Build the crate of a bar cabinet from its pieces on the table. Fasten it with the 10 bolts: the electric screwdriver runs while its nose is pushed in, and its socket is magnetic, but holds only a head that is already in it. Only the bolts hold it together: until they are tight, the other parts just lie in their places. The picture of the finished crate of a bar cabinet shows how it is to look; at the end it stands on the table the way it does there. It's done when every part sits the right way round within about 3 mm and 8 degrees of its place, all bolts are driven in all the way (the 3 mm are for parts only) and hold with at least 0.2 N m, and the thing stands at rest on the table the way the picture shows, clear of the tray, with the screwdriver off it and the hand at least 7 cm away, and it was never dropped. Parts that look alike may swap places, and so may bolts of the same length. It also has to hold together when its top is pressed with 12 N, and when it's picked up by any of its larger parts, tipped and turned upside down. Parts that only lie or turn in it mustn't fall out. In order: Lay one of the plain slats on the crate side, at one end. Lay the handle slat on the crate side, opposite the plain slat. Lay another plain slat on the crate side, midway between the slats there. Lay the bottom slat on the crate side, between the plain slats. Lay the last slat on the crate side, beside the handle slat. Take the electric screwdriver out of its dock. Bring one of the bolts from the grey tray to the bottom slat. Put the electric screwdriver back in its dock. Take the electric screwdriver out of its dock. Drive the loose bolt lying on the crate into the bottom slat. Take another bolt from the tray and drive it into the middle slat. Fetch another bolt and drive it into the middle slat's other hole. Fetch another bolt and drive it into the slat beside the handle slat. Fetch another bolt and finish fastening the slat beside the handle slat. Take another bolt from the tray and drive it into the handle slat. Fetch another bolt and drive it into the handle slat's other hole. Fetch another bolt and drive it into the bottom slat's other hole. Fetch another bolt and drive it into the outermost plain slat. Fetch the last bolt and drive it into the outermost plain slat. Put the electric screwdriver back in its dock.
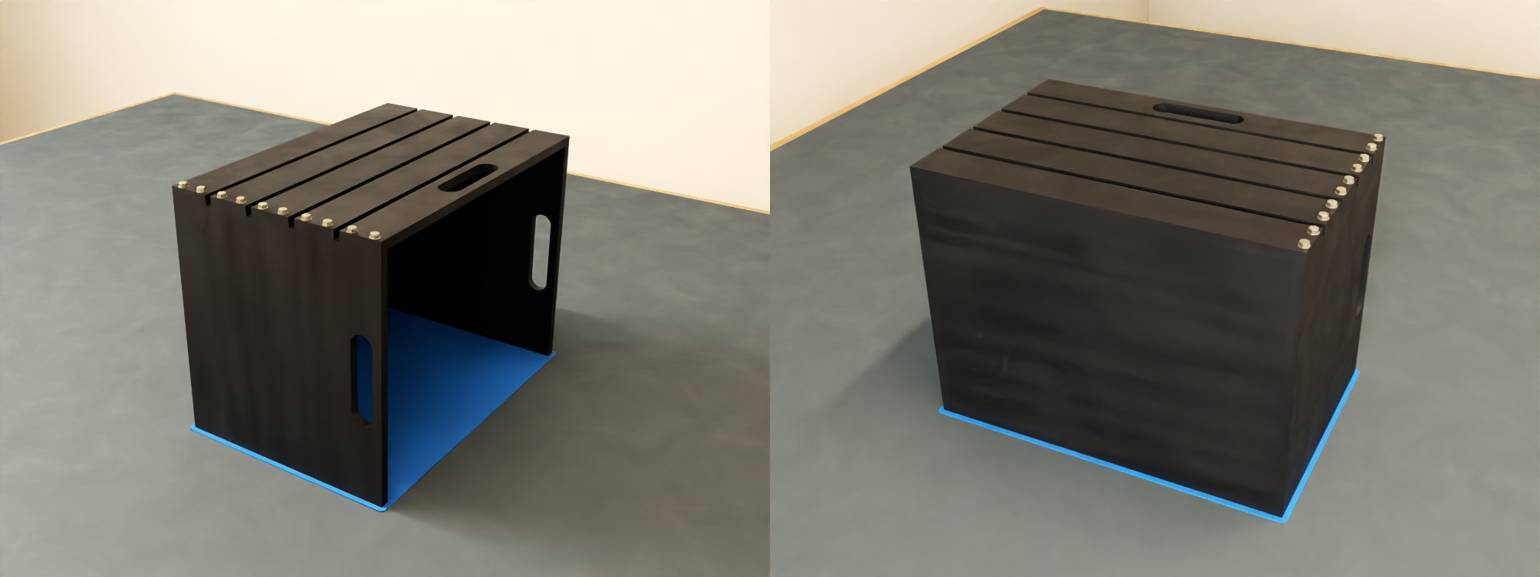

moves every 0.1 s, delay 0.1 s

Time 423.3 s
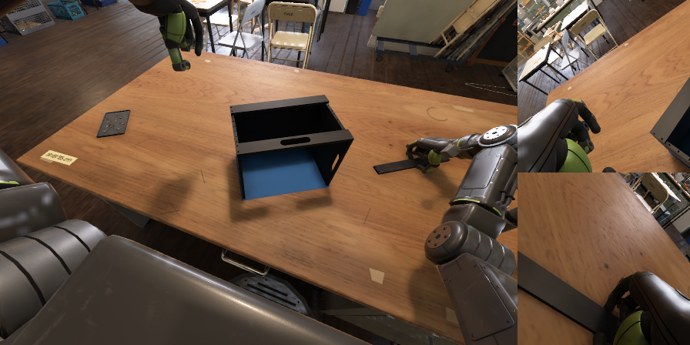C553 R631628355500600499481501598016t517524607i517566608m506545562r490543556l478542551e593593275 L467548356501600500482500402029t516483607i516423608m506456574r490460566l479461560e394524306

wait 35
R500498499 L503498499499499499500
R500494499 L507497499496498498500
R500486499 L515494500493496495500
R501477499 L524492500489493491500
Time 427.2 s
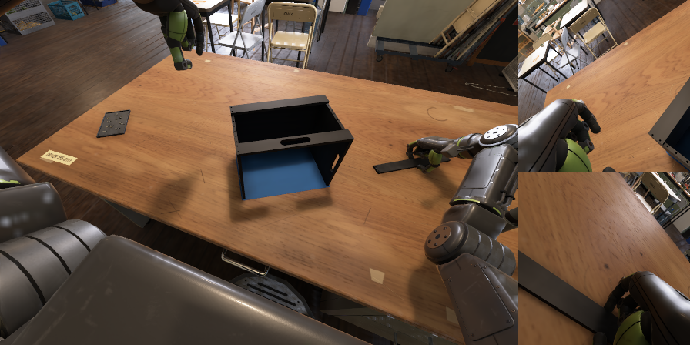C553 R631627355500600499481501598016t517524607i517566609m506545562r490543556l478542550e593593275 L469547356502600497483498401029t516483607i516423608m506456574r490460566l479461560e395523307

R498471500501499501500 L530491500486491488500
R493469503503496502500 L531490501485490487500
R484467508506493503500 L531489501484490487500
R475467514510490505500 L531490500484490487500e520491511
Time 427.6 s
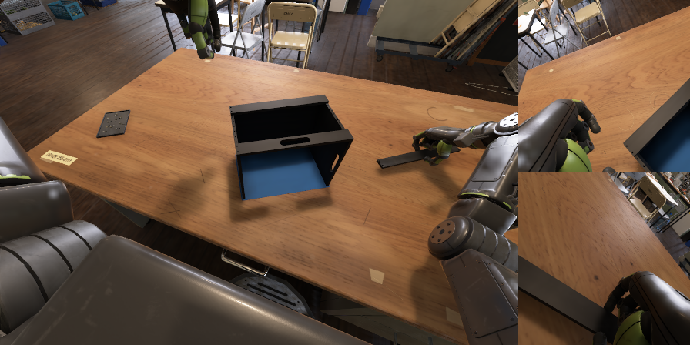C553 R630618355500600500480500598016t517525607i517566609m506545562r490543556l478542550e594590276 L479544356517597482492483402029t516483607i516423608m506456574r490460566l479461560e403519312

R469466517512487506500 L531491500485489486500
R466466517513486507500 L531490500485489486500
R464465515513486508500 L532490500484490487500
R464464512514486508500e495494507 L533491500484490487500
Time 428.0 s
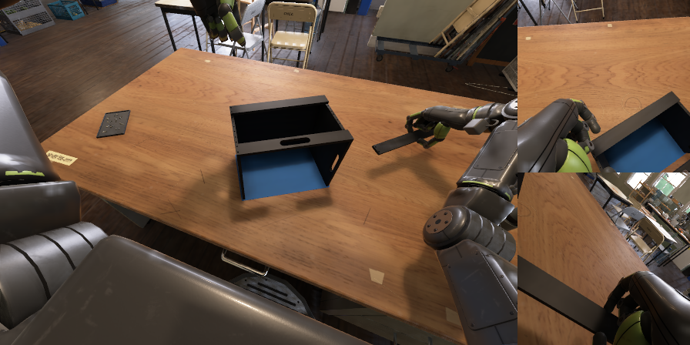C553 R617603363490598517463481591016t517525607i517566609m506545562r490543556l478542550e591587280 L495540356542583463503458409029t516483607i516422608m506456574r490460566l479461560e412516317

R463463511515486508500e501495502 L534491499484490486500
R464463510515486508500e504494501 L532492499485490486500
R464462508515485509500 L532493499485490487500
R464464505516485510500e498495504 L532492500484489487500
